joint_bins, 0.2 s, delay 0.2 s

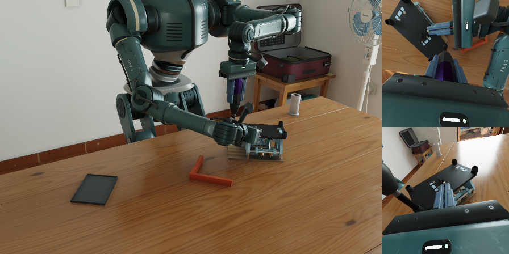R joints 45 7 -33 51 -81 91 -92, 490 24 104, -35 88 -31, 93 37 0, 2. L joints 95 9 -92 86 -85 89 77, 444 -29 215, 0 -1 -100, 1 -100 1, 32. Torso joints 385. Base. Camera 1435 -905 688, -74 53 -40, 57 82 4

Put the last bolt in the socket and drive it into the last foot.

128 128 128 128 128 128 128 1 128 128 128 128 128 128 128 0 128 128 128 128
